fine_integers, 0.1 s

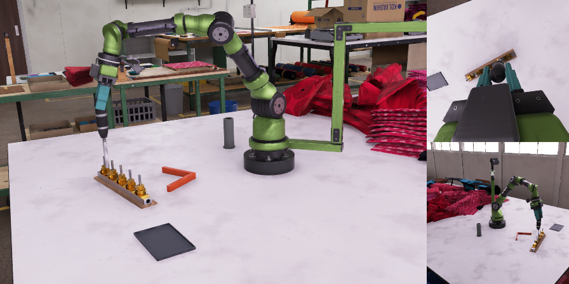R 289 -442 259, 20 -23 -95, -76 -65 0, 33. Camera 1451 399 540, -89 -36 -29, -37 93 -4
28881,-44248,25903,27097,-12474,4267,3320

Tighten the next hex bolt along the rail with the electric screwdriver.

28882,-44248,25803,27088,-12483,4264,4
